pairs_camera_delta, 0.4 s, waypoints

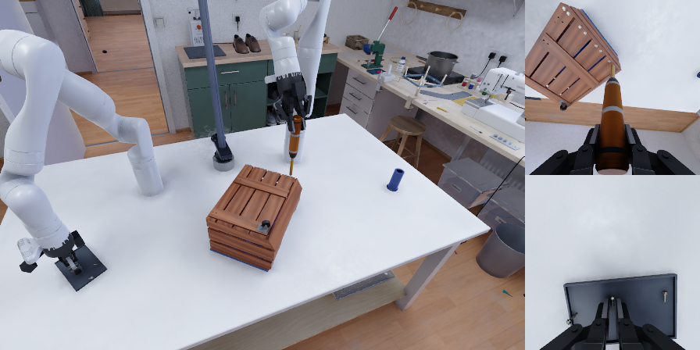R -578 284 849, -3 77 64, -72 -46 52, 8. L 107 -160 858, 21 95 25, 88 -29 39, 31. Camera 807, 3 -77 -64

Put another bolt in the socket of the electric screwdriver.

R: rotation rx=+0.0 ry=-0.2 rz=-0.3 grip=+1 | L: position x=+0 y=+2 z=+2 rotation rx=+0.5 ry=+0.1 rz=+0.0 grip=-30
